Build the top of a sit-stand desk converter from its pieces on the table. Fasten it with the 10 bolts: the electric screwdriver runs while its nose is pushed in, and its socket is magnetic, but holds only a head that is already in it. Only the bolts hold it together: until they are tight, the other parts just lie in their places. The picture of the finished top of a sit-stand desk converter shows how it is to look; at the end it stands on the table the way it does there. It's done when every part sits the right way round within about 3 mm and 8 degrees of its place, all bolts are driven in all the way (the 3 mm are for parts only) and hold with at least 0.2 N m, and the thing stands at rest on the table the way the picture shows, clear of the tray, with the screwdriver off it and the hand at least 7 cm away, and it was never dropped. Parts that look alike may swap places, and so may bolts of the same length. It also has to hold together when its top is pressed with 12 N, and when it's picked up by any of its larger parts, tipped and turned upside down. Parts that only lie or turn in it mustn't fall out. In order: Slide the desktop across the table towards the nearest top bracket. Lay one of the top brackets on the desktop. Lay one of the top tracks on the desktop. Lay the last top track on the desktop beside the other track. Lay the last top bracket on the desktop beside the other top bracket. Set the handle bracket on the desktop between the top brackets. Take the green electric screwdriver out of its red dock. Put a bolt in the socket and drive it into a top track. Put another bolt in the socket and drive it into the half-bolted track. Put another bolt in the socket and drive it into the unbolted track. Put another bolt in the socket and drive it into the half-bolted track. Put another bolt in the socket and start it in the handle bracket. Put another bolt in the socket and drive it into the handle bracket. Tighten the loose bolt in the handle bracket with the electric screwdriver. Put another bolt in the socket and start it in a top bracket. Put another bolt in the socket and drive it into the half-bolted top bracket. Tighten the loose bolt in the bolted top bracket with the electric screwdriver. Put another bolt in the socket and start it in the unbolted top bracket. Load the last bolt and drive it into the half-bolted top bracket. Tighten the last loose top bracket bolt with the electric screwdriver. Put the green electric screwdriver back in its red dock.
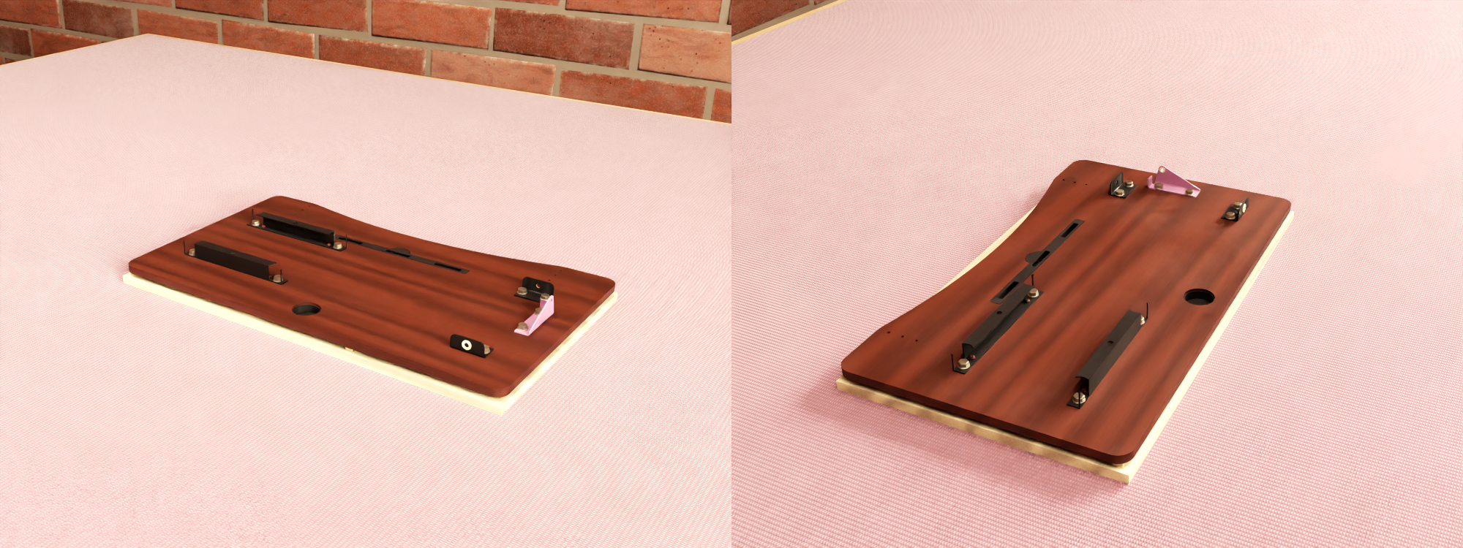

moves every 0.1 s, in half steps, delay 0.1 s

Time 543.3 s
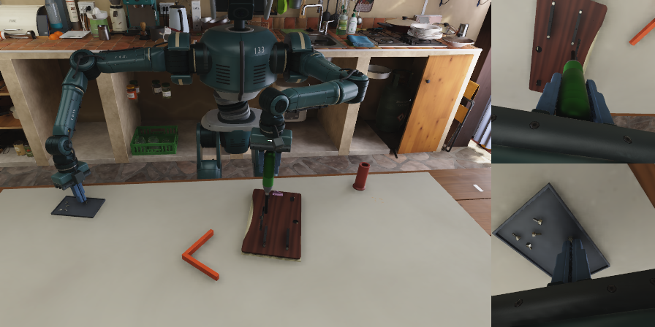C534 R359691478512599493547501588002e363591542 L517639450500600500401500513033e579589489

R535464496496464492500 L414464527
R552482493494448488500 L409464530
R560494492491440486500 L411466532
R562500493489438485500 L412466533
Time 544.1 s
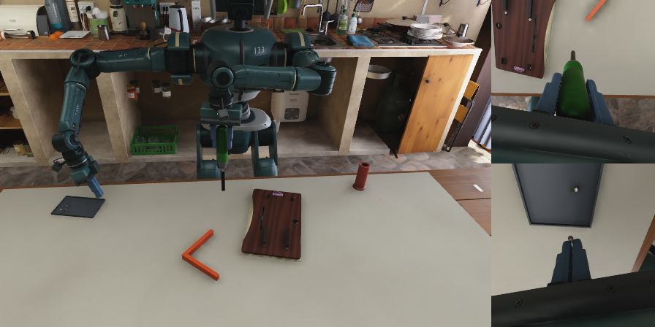C534 R380686475532595496479511597002e363591539 L483625462501600500401501513033e553581485

R566496491478440482500 L475536507
R564498490476440482500 L492538501
R564498490473440483500 L498524499
R562496493471442482500 L500510500
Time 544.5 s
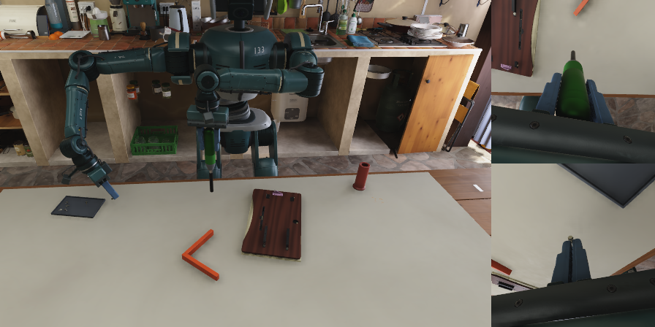C534 R394685473545590499442530575002e364591534 L475631464500600500401500512033e547584485

R562494493470444481500e505512484
R562494493468446482500
R563496491466446483500
R565498488464448481500
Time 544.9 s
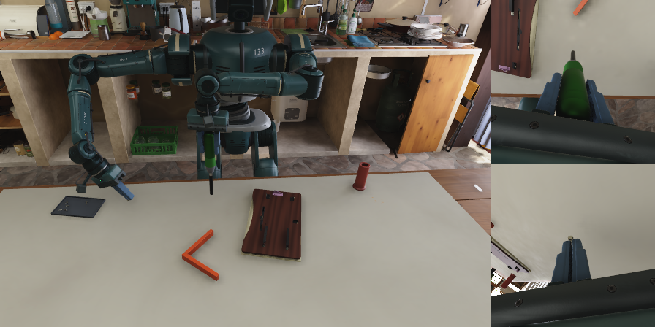C534 R407685471556583501423552537002e365593529 L475632464500600500401500513033e547585485

R564500487462448480500
R561500487461450479500
R560498489461452479500
R560496492458452480500
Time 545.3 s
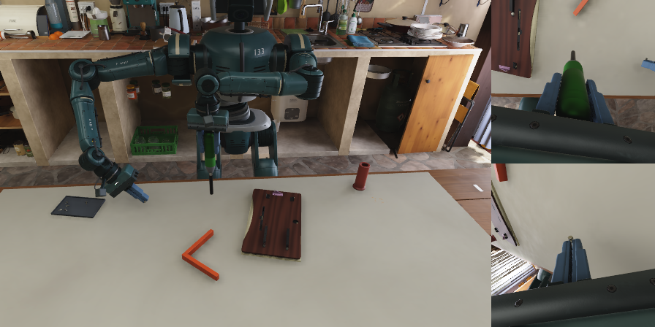C534 R422684468568574503427567485002e369597521 L475632464500600500401500513033e547585485

R561494490455454480500
R560494489455456480500
R560494489454458479500
R562496493452458478500
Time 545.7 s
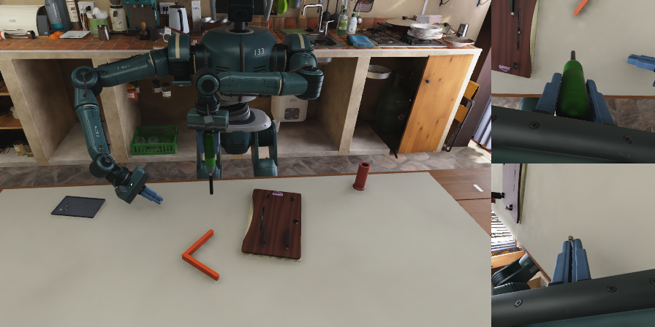C534 R434683466575565505446566447002e371600518 L475632464500600500401500513033e547585485

R562496496451460479500
R562496493449464478500
R561496490448466477500
R560498489448466477500
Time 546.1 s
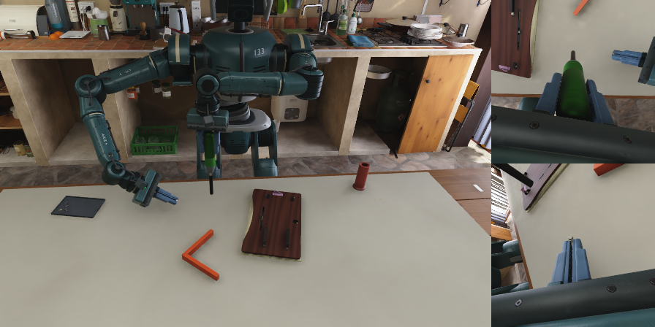C534 R449682464584553506480542412002e375608513 L475632464500600500401500513033e547585485

R561498490448468477500
R567496492449472478500
R571496494458480482500
R570498496474488491500
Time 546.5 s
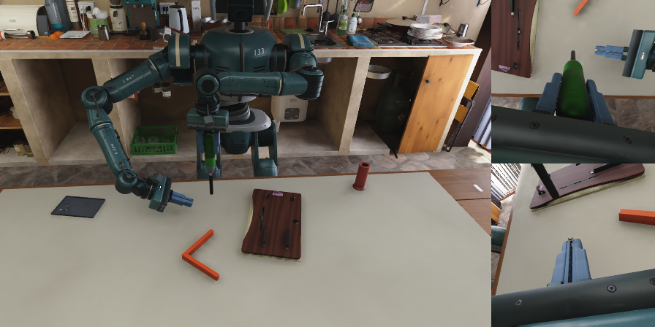C534 R461682462590543508503512401002e379614510 L475632464500600500401500513033e547585485

R559500501
R543500502
R525500503498500499500 L500498500
hold
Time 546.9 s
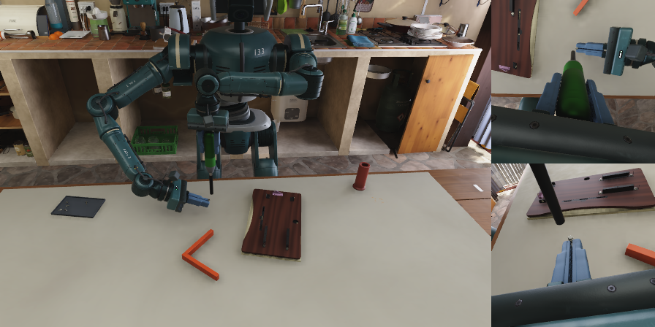C534 R474681462591540508509500400002e384619506 L475632464500600500401500513033e547585485

R502500501
hold
R500500500
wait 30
L500502497
L501508496
L502510494
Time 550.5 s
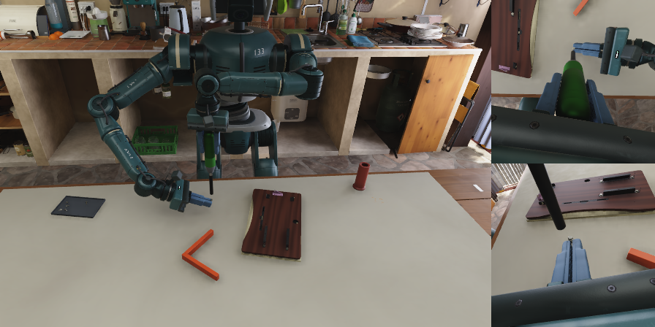C534 R475681462591540508509499400002e384619506 L475633463500600500401500513033e547585485

L500508493
L499508494
L498508499
R500498500 L500508500
